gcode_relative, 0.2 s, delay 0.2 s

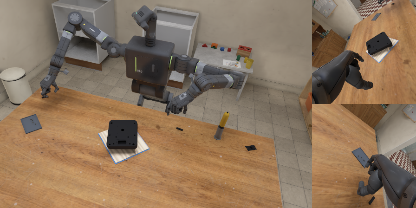R 332 -558 135, 0 0 -100, 95 -31 0, 32, tips 15 14 109, 15 80 110, 6 44 74, -10 40 66, -21 39 60. L 381 269 288, 1 -1 -100, -50 86 -2, 52, tips 15 -1 124, 15 -92 125, 7 -44 74, -10 -40 66, -21 -39 59. Base. Camera 1322 365 1126, -75 -17 -65, -28 96 7

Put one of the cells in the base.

T1 G91 G1 X-26.5 Y-31.4 Z-17.9 A-0.1 B0.1 C-8.7 S32.5
T2 G91 G1 X-0.3 Y-0.1 Z0.1 A0.0 B0.0 C0.0 S52.5
